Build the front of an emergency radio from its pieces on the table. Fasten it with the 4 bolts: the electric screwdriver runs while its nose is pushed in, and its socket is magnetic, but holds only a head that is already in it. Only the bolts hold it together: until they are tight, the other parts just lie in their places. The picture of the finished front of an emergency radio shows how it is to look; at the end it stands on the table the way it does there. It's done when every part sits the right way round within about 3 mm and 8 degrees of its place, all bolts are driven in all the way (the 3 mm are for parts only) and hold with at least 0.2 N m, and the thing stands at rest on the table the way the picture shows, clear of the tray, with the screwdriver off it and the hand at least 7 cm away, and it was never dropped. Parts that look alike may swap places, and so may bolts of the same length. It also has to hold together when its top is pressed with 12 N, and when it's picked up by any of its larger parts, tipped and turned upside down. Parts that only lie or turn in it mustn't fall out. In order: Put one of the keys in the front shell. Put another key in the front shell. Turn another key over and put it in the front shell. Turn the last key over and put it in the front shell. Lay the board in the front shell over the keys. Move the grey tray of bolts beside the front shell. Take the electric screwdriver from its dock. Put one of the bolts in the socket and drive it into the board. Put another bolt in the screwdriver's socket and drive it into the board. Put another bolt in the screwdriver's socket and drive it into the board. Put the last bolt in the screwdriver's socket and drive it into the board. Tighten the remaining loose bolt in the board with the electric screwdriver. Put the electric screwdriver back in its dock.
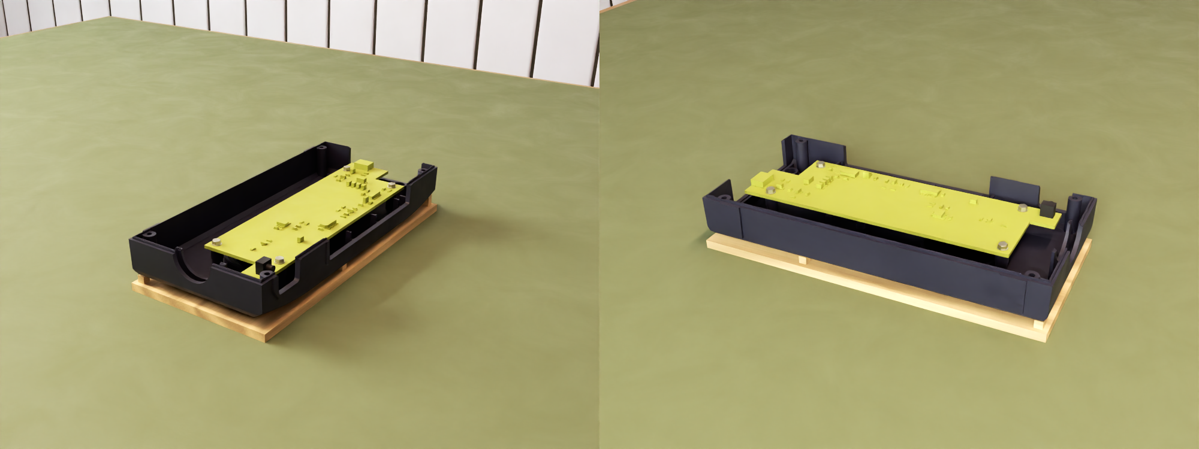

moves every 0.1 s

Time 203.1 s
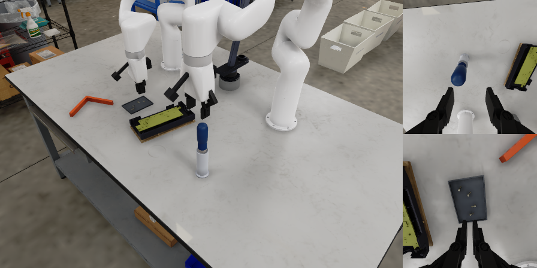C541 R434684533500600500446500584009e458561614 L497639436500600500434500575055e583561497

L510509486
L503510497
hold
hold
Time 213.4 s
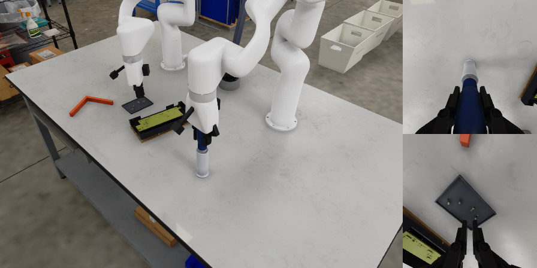C541 R432689532506600496510503599009e457561609 L499662432500600500434500575034e575561495

R498508498500532496500
R499508499500530496500
R498507499500527496500
R499506499500522497500
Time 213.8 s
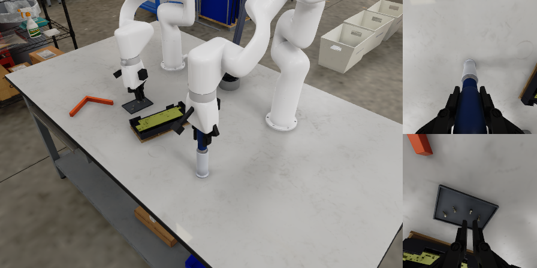C541 R432692531510599494550501587009e456562606 L499662432500600500434500575034e575561495

R499504499500516498500
R499502499500509499500
R500501500500504499500
R500500500
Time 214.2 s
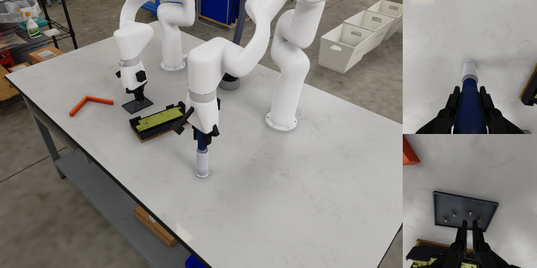C541 R432693531511599492560500580009e456562605 L499662432500600500434500575034e575561495

hold
hold
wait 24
R500502500500501501500
R500504500500502501500
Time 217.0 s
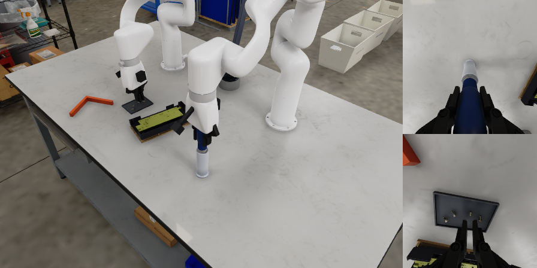C541 R432693531510599492561500580009e456562605 L499662432500600500434500575034e575561495

R501505500500503500500
R500505499500503500500
R500505500500502501500
R500505500
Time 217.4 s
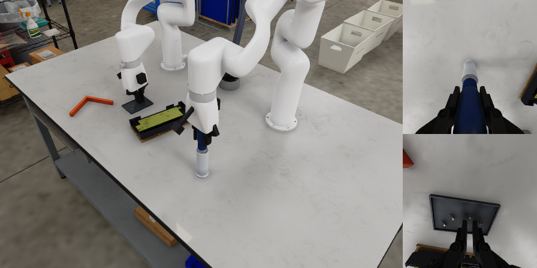C541 R432695531509599492563501577009e456562603 L499662432500600500434500575034e575561495

R500505500500501500500
R500505500
R500504500
R500503500
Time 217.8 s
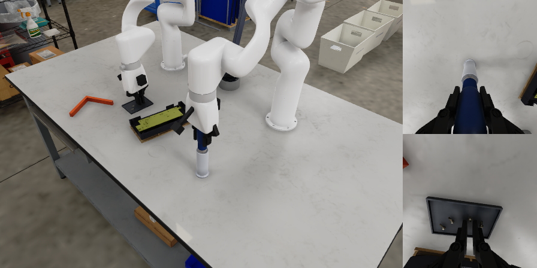C541 R432697531510599492564500577009e455563601 L499662432500600500434500575034e575561495

R500503500
R500502500
R500500500
hold
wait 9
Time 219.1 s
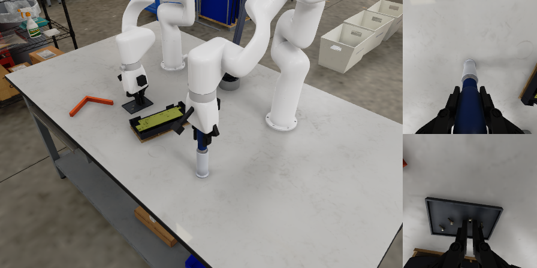C541 R432698531509599492564500577009e455563600 L499662432500600500434500575034e575561495

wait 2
R500500500500500500495
R500500500500500500495
R500500500500500500495
R500500500500500500490
hold
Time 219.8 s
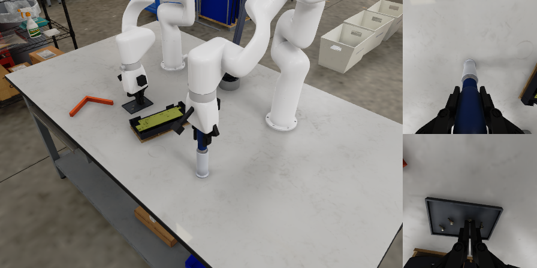C541 R432698531509599492564500577003e455563600 L499662432500600500434500575034e575561495

hold
hold
hold
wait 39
R500494500 L500494500
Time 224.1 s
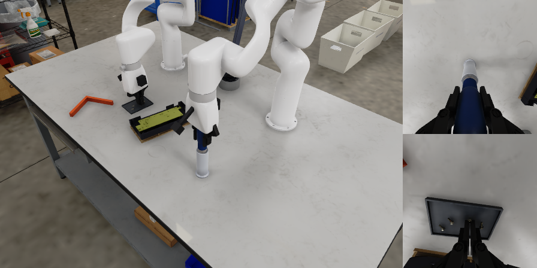C541 R432698531509599492564500577002e455563600 L499662432500600500434500575034e575561495

R500487500500499500500 L500487500
R499485499498492499500 L500475500
R500490500496482496500 L500466500
R500493499493475495500 L499461499
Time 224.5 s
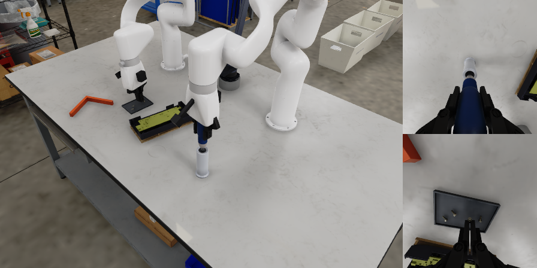C541 R432693531513599490554501584002e456562605 L499654432500600500434500575034e579561496

R500494497491472495500 L499461499
R501495498490470495500 L499460499
R501496498490470495500 L499461501
R500498498489470495500 L494469510
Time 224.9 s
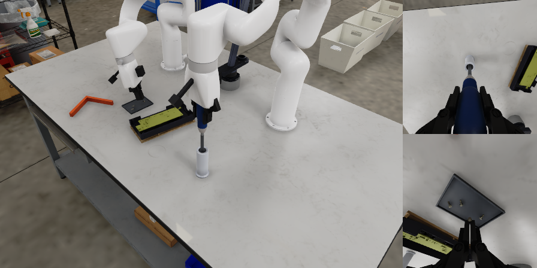C541 R432691530525596485516511598002e455562605 L499638432500600500434500575034e582561497

R500497497487470496500 L487479522
R500498499486471496500 L479490534500499499500
R500497498485472497500 L476498541
R500498498484472497500 L474502544500499500500
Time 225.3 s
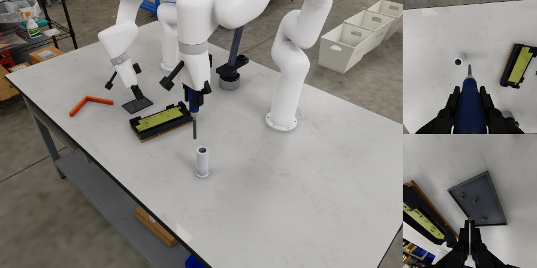C541 R432690529538590480476530592002e454562603 L491633444501600500433500574034e582561499

R501498498483472498500 L473503545
R500498499483473498500 L473502544500499501500
R500497498482474498500 L474502544
R499498498481474498500 L474502545500499500500
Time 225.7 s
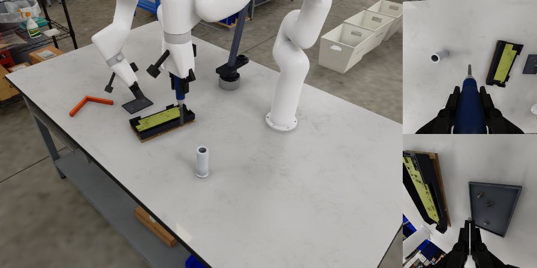C541 R432689528549583475445552566002e451563600 L480634463500600500432500573034e580561500

R500498498480475499500 L475502544500499500500
R500498498479475500500 L474503545
R501498499478476500500 L473502545500499501500
R501498499478477500500 L474503545
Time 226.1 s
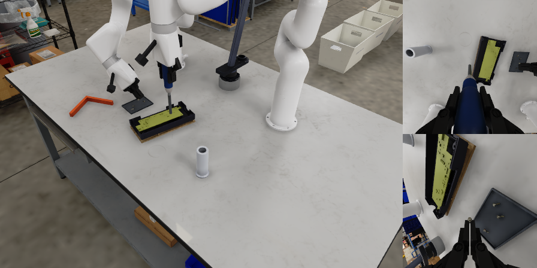C541 R433688528560575471429566525002e448565597 L469635481500600500431500572034e573561501

R500497498477478500500 L474503545500499500500
R500497498476478500500 L474502544500499500500
R501498498476479500500 L475503544500499500500
R501498498474480501500 L474502546500499501500
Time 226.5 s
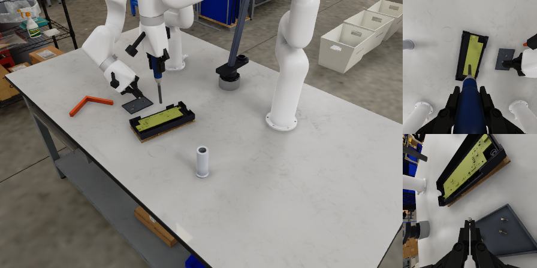C541 R433687527569564468428567479002e443567593 L458637499500600500430500571034e564562502

R502498497473481501500 L474502546
R501498498473482501500 L476501540500499501500
R502498497473482502500 L479502536
R501498498473484502500 L487506523500499500500
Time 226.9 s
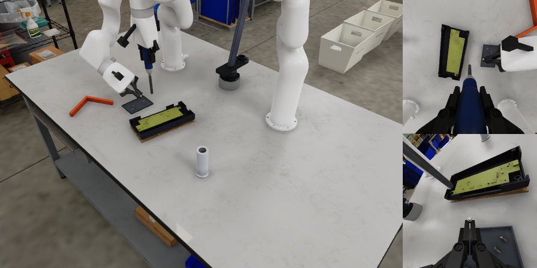C541 R433686526577553465438549438002e438570590 L448638517500600500429500570034e554565505

R502499497472485502500 L493510510
R503499497471486502500 L497509501
R505498496472487503500e489509491 L499503500
R507500496477490503500
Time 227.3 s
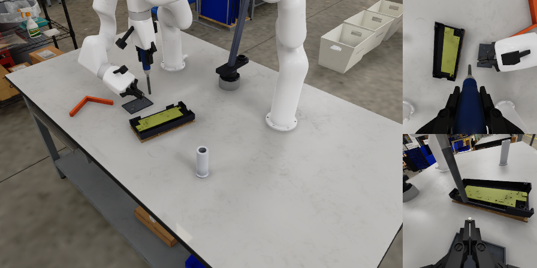C541 R435685525583540462453516413002e432574587 L446641519500600500428500570034e551566505

R511501494482493502500
R513503494490496500500
R513503494
R509502496
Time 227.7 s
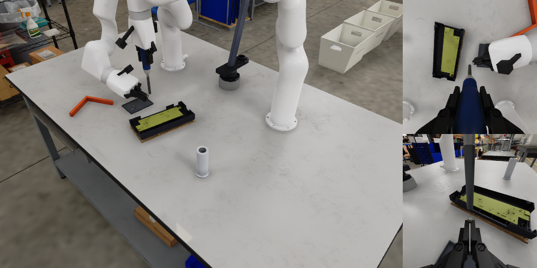C541 R440686522586534462459501409002e431576584 L446641520500600500428500570034e551566505

R504501499500500501500
hold
hold
hold
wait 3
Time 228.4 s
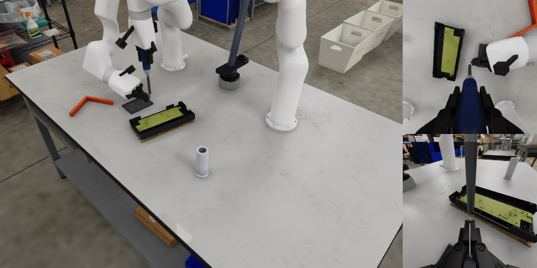C541 R441686522586535462459500409002e431575584 L446641519500600500428500570034e551566505

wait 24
L499500501
L496502502
L496504503
L497504502e497502505
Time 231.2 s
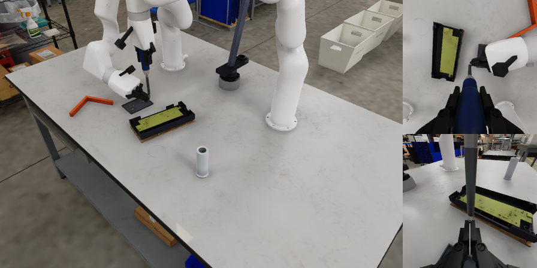C541 R441686522586535462459500409002e431575584 L445642520500600500428500570034e550567506

L498503501
L499504500
L500503500
hold
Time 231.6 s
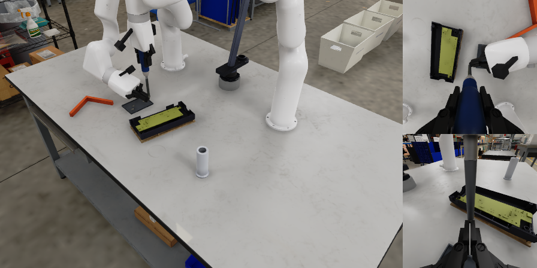C541 R441686522586535462459500409002e431575584 L444644520500600500428500570034e549567507

hold
hold
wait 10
L500500501500505500500
L500500501500513500500
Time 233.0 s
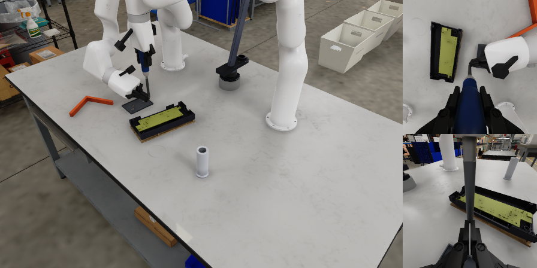C541 R441686522586535462459500409002e431575584 L444644521500600500430500571034e549567507

L500501501500518500500
R500499499 L500500500500519500500
L500500500500519500500
L500500500500520500500
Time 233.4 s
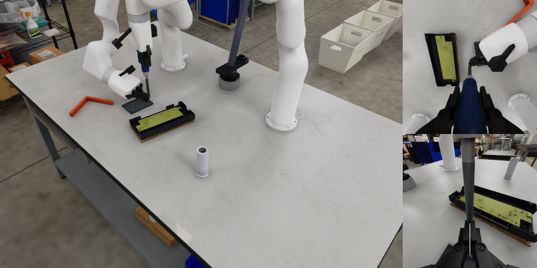C541 R441686522586535462459500409002e431575584 L444644521500600499451500587034e549567506

R500499500 L500501500500520500500
L500501499500520500500
L500500499500519500500
L500500499500519500500
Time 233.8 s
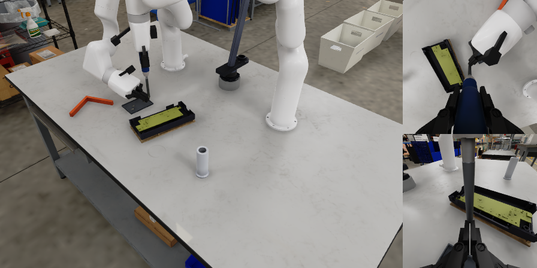C541 R441686522585535462459500409002e431575584 L444644520500600500478500598034e549567506

L500500500500520500500
L500500500500520500500
L500500500500520501500
L500500500500519501500
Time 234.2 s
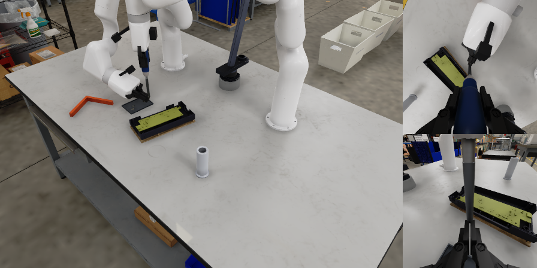C541 R441686522585535462459500409002e431575584 L444644520500600500508500600034e549567505

L500499500500519500500
L500499500501519500500
L499498500501519500500
L500499500500520500500
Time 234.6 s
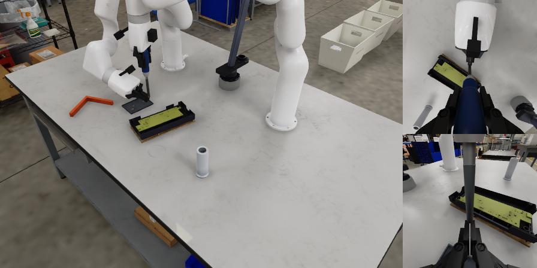C541 R441686522586535462459500409002e431575584 L444644520500600500535500594034e549567505

L500499501500513500500
L500500500500501501500
L500500500500495500500
R500500500 L500501500
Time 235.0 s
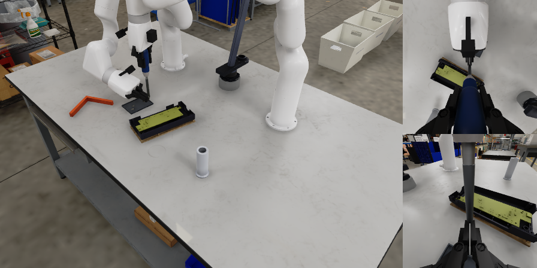C541 R441686522586535462459500409002e431575584 L444644520500600500542501591034e549567505

hold
hold
hold
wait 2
Le499500493
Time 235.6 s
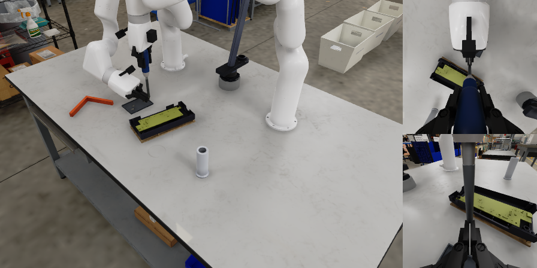C541 R441686522586535462459500409002e431575584 L444645520500600500541500591034e549567505

L500500500
hold
hold
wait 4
R500500500500500500514
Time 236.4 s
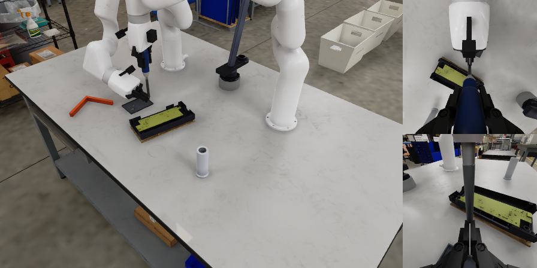C541 R441686522586535462459500409002e431575584 L444645520500600500541500591034e549567503

R500500500500500500503
hold
hold
hold
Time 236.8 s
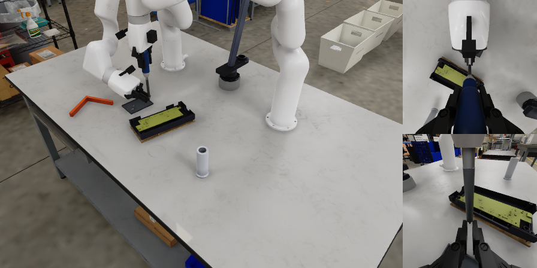C541 R441686522586535462459500409008e431575584 L444645520500600499541501591034e549567503

hold
R500500500
hold
hold
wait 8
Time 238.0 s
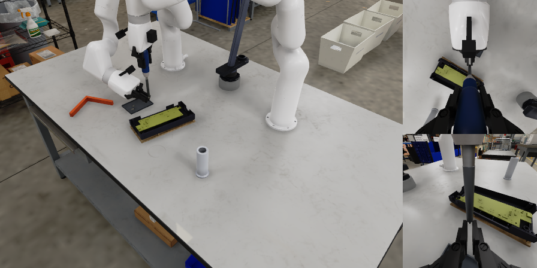C541 R441686522586535462459500409008e431575584 L444645520500600500541501591034e549567503

hold
hold
hold
hold
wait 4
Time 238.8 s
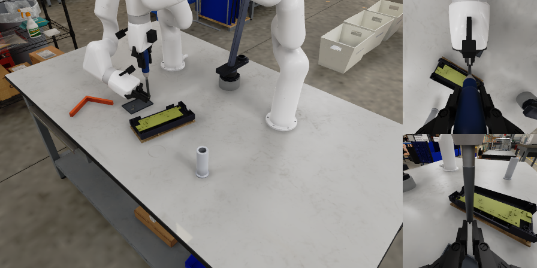C541 R441686522586535462459500409008e431575584 L444645520500600500541501591034e549567503

hold
hold
hold
hold
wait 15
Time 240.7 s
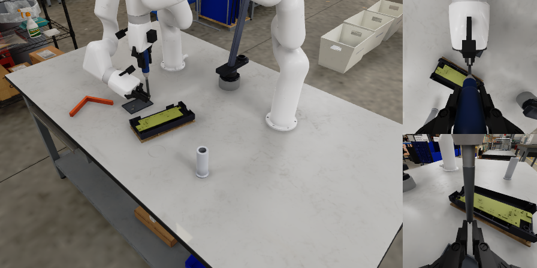C541 R441686522586535462459500409008e431575584 L444645520500600500541501591034e549567503

L503494499
L507489498500501500500
L519489495501506501500
R500500500500500500492 L533497492501511500500
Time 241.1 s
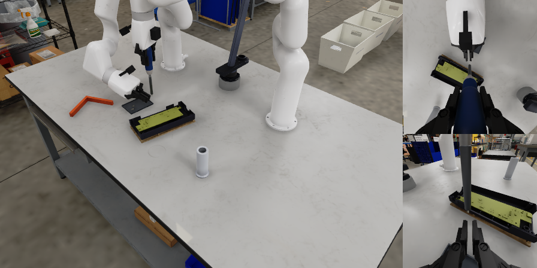C541 R441686522586535462459500409008e431575584 L450642519499600500546500589034e553566503

R503500496 L544501489500514499500
R507500491501500502500 L549502488500516499500
R514499483502500504500 L540506491500515499500
R519498476502500506500 L529513493500513499500
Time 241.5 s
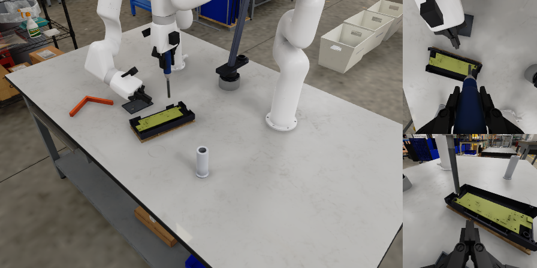C541 R444686517584539462459500409000e433575584 L467644515500600500564500577034e571561505

R525498469503500507500 L516517496500508499500
R528497465503500508500 L506516498500503499500
R526498467503500507500 L501514500500501499500
R524498471503500507500 L500513500
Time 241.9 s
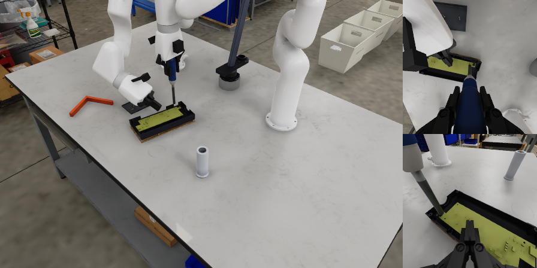C541 R455686504580548465460500408000e440573582 L470651515501600500568499573034e572561505

R516501479502501505500 L500509501
R511505486501501504500
R504510494 L499499500500500501500
R502510498
